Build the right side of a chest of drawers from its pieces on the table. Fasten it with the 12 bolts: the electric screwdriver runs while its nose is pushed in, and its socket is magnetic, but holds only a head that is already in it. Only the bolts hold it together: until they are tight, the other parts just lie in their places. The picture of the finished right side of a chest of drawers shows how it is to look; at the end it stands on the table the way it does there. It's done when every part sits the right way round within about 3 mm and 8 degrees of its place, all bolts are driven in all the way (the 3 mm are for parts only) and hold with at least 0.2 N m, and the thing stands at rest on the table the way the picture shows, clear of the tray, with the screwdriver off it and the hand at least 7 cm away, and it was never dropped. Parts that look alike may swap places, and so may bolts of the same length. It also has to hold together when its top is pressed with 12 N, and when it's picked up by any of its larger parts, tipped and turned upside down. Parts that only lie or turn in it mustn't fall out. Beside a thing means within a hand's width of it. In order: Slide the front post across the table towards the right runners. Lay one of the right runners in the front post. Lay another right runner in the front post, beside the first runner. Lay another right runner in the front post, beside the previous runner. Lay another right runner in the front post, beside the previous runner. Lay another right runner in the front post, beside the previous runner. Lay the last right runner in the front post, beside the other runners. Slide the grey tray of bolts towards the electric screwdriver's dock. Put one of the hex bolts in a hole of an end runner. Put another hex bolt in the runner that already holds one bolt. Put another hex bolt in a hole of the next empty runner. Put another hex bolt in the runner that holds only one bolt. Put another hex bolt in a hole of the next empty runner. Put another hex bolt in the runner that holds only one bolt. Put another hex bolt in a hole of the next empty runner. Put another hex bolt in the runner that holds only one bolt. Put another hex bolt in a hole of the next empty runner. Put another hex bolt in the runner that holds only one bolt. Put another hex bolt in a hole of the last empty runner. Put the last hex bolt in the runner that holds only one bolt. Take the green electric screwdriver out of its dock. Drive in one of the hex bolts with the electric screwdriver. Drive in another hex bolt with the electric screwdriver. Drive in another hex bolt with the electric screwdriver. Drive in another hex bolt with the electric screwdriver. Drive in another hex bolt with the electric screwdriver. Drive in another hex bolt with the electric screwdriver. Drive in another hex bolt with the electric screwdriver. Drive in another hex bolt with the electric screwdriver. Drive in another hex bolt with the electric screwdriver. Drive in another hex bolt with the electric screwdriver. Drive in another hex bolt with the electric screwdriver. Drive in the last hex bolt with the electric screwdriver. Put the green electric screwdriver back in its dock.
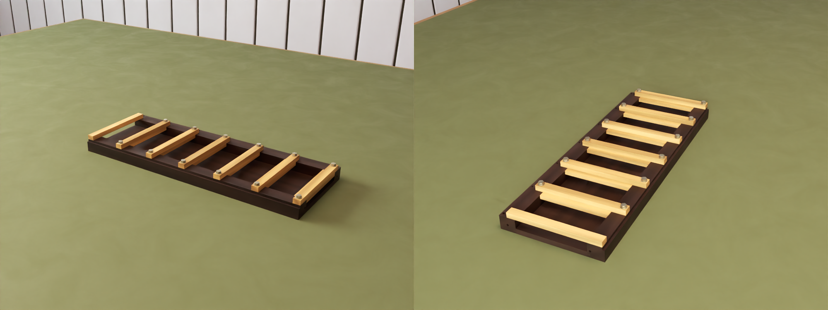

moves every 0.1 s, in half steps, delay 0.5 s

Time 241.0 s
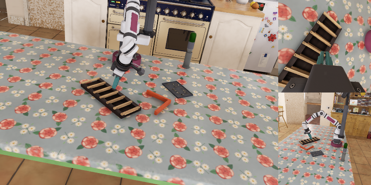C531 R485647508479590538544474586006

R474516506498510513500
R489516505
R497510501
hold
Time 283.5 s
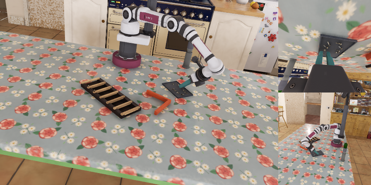C531 R576656537464574556415499447012

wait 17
R500504500500502500500
R502508501498504499500
R502510501498504499500
R501510498
R501508498
R500504500500500500497
R500504500500500500497
hold
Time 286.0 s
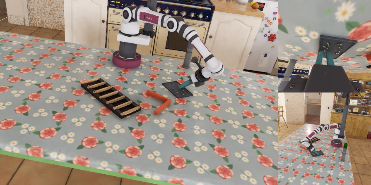C531 R576657538466575557414499449012

R498504499500500500497
hold
hold
hold
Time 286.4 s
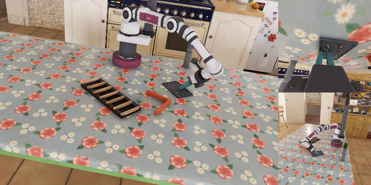C531 R576658537466575557414499449012

hold
hold
hold
hold
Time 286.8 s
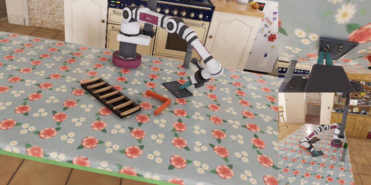C531 R576658537466574557414500449006

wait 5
R498502499
R498496499
R497486498497502501500
R488476489493508507500
R476472481486514517500
R458478469475524526500
R440486460466532535500
R431492456461538539500
R427492455457540541500
R423492460457540541500
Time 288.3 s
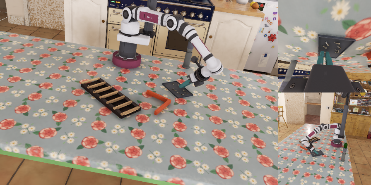C531 R574654536466576556412494453006

R420494465457542538500
R416492470456542536500
R414490470455542535500
R410492475453544533500
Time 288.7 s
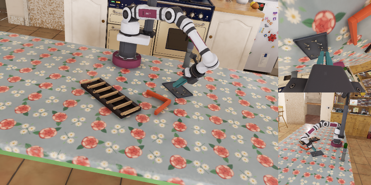C531 R561651527459579545409462483006

R411496481453544531500
R409496484451544530500
R410496487452544528500
R408494493453546523500
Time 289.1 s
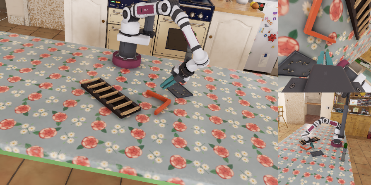C531 R543650519450580534424441527006

R407492498452546521500
R407492502452548518500
R407492505451548515500
R411494510452548513500
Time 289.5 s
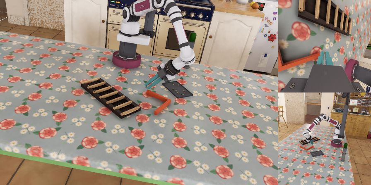C531 R523649515442578524454445570006

R419498513456546511500
R440504510468534507500
R466512508481520504500
R482514505491510503500
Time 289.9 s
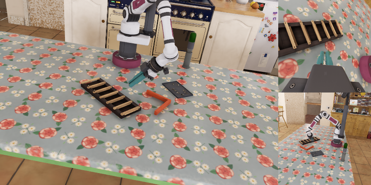C531 R502647515439578517491472596006

R493512503
R500508500
R500502500500500500500
R500500500
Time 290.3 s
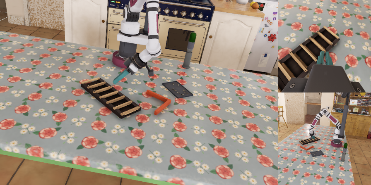C531 R487648518439579513521500598006

hold
hold
hold
hold
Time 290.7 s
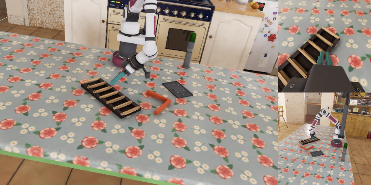C531 R486650518439578513524503597006

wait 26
R499504502
R497506501
R497508501
R498506499
R500506500
R500504500
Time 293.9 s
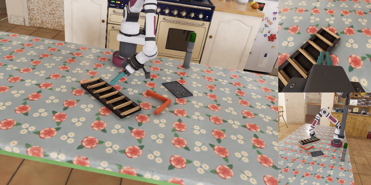C531 R486650518439578513524503597006

R500504500
hold
R500506500500500500500
hold
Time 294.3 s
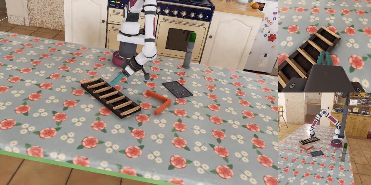C531 R486652518439578513524503597006

hold
hold
hold
R500500500
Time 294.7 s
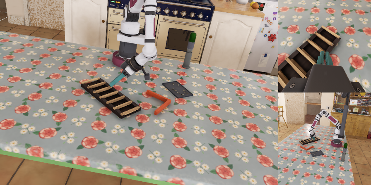C531 R486652518439578513524503597006

R500502500
R500504500
R500506500
hold
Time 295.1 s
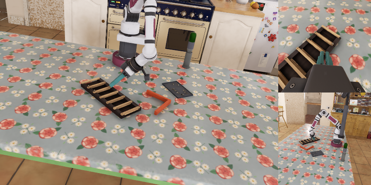C531 R486652518439578513524503597006

R501502498
hold
R500502500
hold
hold
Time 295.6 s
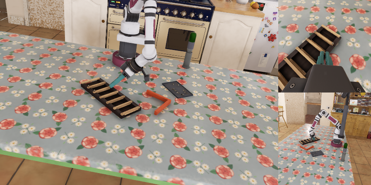C531 R486653518439578513524503597006

hold
hold
hold
R500502500500500500506
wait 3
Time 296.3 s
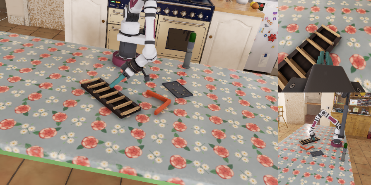C531 R486653518439578513524503597006

R500498500
R500492500
R500482500
R503470499
R511466498503504492500
R523468494503508481500
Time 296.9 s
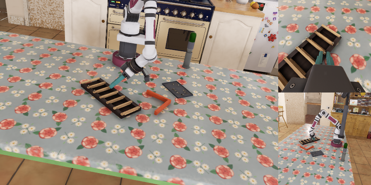C531 R486654518439578513524503597012

R540480491505510467500
R557494488507512451500
R567504487507514444500
R574506487504512440500
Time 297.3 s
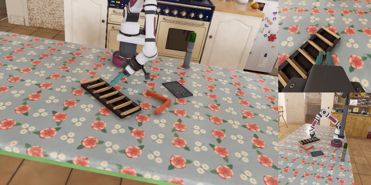C531 R486649518439579513524503597012

R576508491501508438503
R577508494498508438500
R576506498497508440495
R577506501494508441500
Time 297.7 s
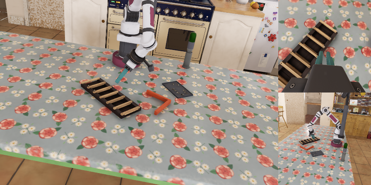C531 R496645516466592520531491595012

R577506501492508444500
R575508503490508447500
R576508506488510453500
R578508507488510458500
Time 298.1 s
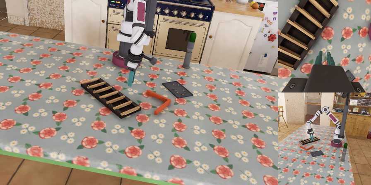C531 R513647514509597522530476592015

R580508511486508464500
R579508512483508469500
R575508517482506476500
R575508522480504484500
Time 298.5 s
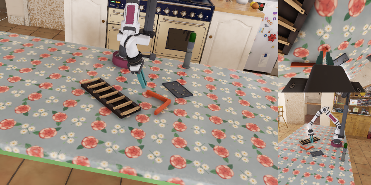C531 R530648515547587515524471593010

R576508523478500490500
R575508524476496496500
R567510526477496499500
R552514523480496501500
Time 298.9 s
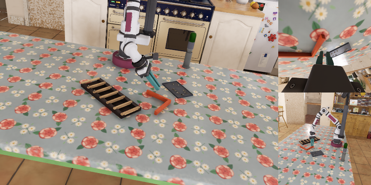C531 R547650517568573503522476594010

R534518518487496501500
R517518511494496501500
R505512506
R501504503500500500500
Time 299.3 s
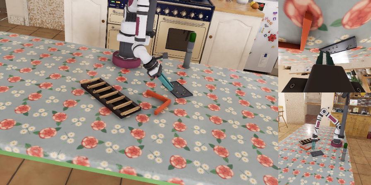C531 R564652522572569491520491597010

R499502502
hold
hold
hold
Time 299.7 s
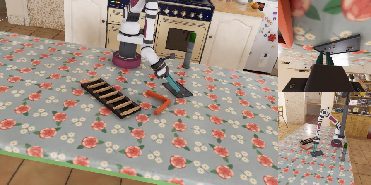C531 R570655525571569488518499598010

hold
hold
hold
hold
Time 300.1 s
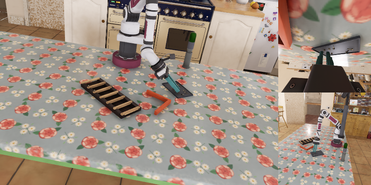C531 R570656525571569488518499598010

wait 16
R500502500
R499508497
R499510497
R501510498
R500508500499500502500
R500504500499500502497
R500502500500500500505
hold
R500502500500500500505
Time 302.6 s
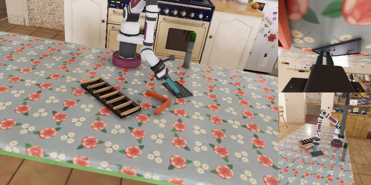C531 R570658525571569488518499598010

hold
hold
hold
hold
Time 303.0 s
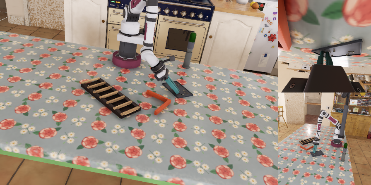C531 R570658525571569487518500598007

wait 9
R500494500
R497484498499498502500
R484474492491492503500
R465472484479484505500
R442478475466474511500
R422488469455466516500
R413494465450460520500
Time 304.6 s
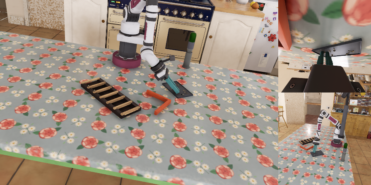C531 R570656525571569487517500598006

R410496465447458522500
R409496467445458523500
R408494469449458526500
R408494469449456528500
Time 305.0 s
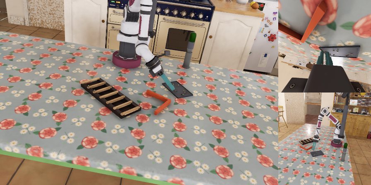C531 R558651520569570483498525597006

R409496470451454530500
R409496470451454532500
R411496471451454532500
R413498472453454533500
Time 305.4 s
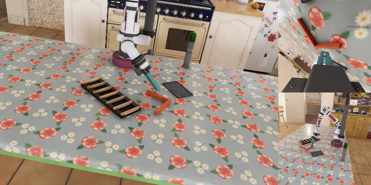C531 R537650512564573476463557574006

R414498470456454536500
R415496472460452538500
R416496474461452539500
R415496476461450539500
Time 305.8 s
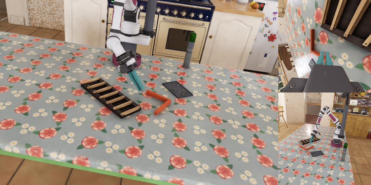C531 R517649505557576470430565531006

R417496480463450540500
R422496483466452540500
R426498484469454539500
R442506485479464531500
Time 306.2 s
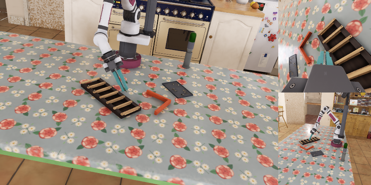C531 R499648499549580464413546483006

R463514490487478520500
R483516493493490510500
R493514496
R498508499499500502500
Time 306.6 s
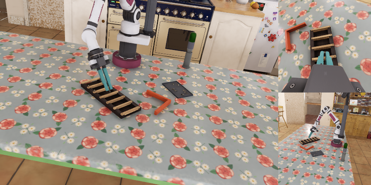C531 R481647495540583460419511443006

hold
hold
R500500500
hold
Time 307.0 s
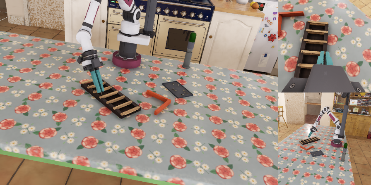C531 R476650494536584459425501434006

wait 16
R499504497
R499506497
R499508497
R499508497
hold
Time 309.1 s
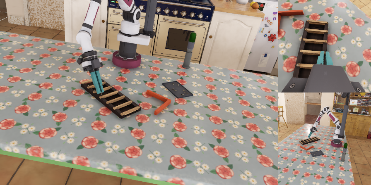C531 R476650494536584459425500434006

R500504500
R500504500
R500504500
hold
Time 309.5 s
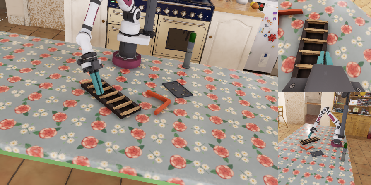C531 R476652493536584459425500434006

hold
hold
hold
hold
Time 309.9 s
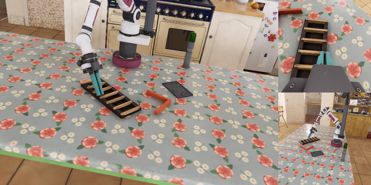C531 R476653493536584459425500434006

hold
R500502500
R500506500
R499506502
R499504502
R500504500
hold
R500502500503500499500
hold
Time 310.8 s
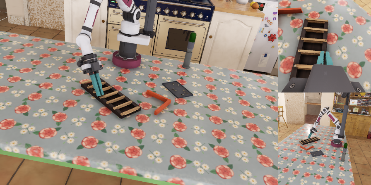C531 R476654493536584459425500434006

hold
hold
hold
R500502500500500500514
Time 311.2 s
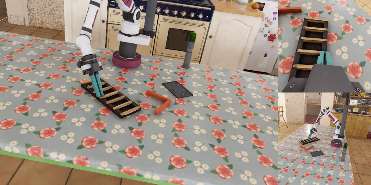C531 R476654493536583458425500434006

R500502500500500500506
hold
R500498500
R500492500
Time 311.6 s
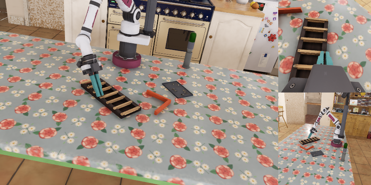C531 R476654493537584459425501434006

R500482500
R502470501
R512466503505504496500
R527468506512512489500
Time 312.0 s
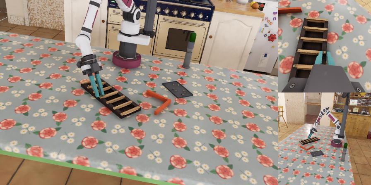C531 R476654493537584459425501434012

R550480512522522479500
R574494519531532468503
R585502521538536465500
R589508522541536465500
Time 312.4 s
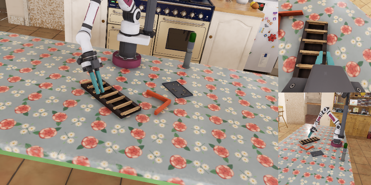C531 R477648493537584460424502436012

R592510524544536467497
R594508525546536471500
R593506527547534474500
R593504527547534477500
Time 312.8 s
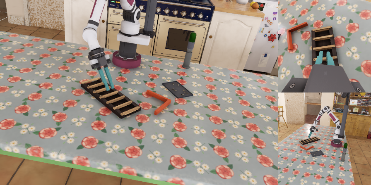C531 R492646497545583469415531458013

R591504526548532479500
R589506526550530483500
R587506525551528486500
R588506523551528489500
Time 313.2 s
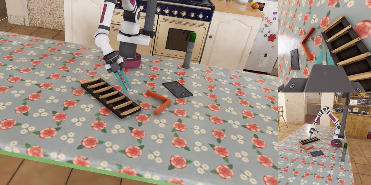C531 R512648503556581483418556497010

R591506523552528492500
R592504524551526496500
R591504526549526499500
R590506527549526502500
